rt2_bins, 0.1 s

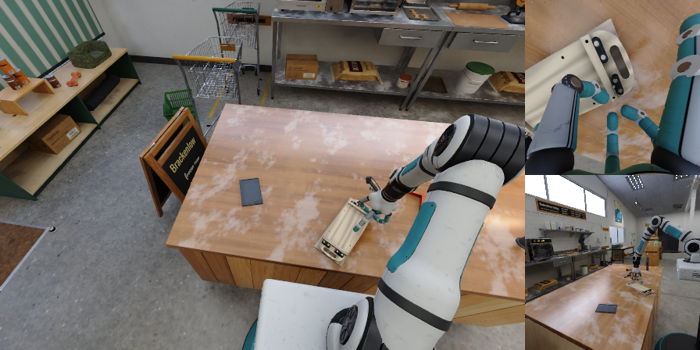R 551 -184 46, 5 6 -100, -39 -92 -7, 25, tips 0 -21 132, 113 -36 129, 12 17 133, -12 16 132, -113 -36 129. Base. Camera 18 197 900, 61 9 -78, 15 -99 0

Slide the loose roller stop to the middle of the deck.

0 129 130 129 126 126 167 210 128 128 128 128 128 128 128 128 128 128 128 128 128 128 128 128 128 128
